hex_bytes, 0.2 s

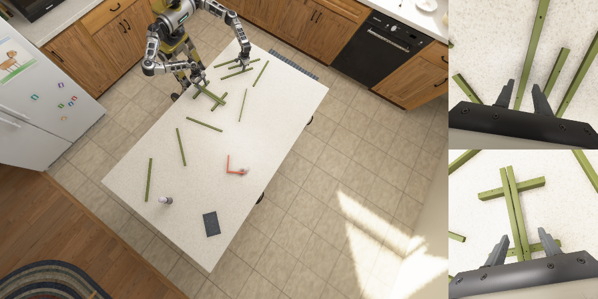R -119 1268 910, 33 91 -25, -59 -1 -81, 60. L 200 1302 1137, -1 100 0, -41 0 91, 37. Base. Camera 1364, 3 95 30, 100 -4 0

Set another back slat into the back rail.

8008008008008008007547E18229027F77E67FEBB1800800800
